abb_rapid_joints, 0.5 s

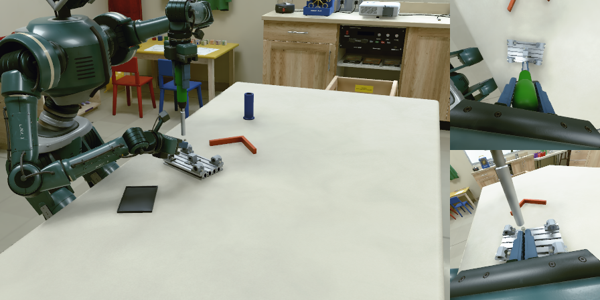R joints 15 29 -38 114 72 -47 140, 401 21 94, 24 90 -37, 97 -26 0, 3. L joints 105 20 -84 98 106 -99 -39, 404 28 292, -1 0 -100, 87 -50 -1, 36. Torso joints 355. Base. Camera 1052 -1245 682, -34 85 -39, 93 37 -1
T_ROB_R: MoveAbsJ [15.2,29.0,-38.0,114.0,71.5,-47.1,140.0], vmax, fine, tool0;
T_ROB_R: g_MoveTo 2.8;
T_ROB_L: MoveAbsJ [104.9,20.0,-83.8,98.4,106.2,-98.6,-39.4], vmax, fine, tool0;
T_ROB_L: g_MoveTo 36.2;
Set_torso [354.5];
Set_base [0.0,0.0,0.0];

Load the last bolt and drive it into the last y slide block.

T_ROB_R: MoveAbsJ [8.1,26.6,-35.8,121.4,51.4,-44.9,156.1], vmax, fine, tool0;
T_ROB_R: g_MoveTo 0.0;
T_ROB_L: MoveAbsJ [105.0,20.0,-83.8,98.3,106.3,-98.7,-39.4], vmax, fine, tool0;
T_ROB_L: g_MoveTo 26.2;
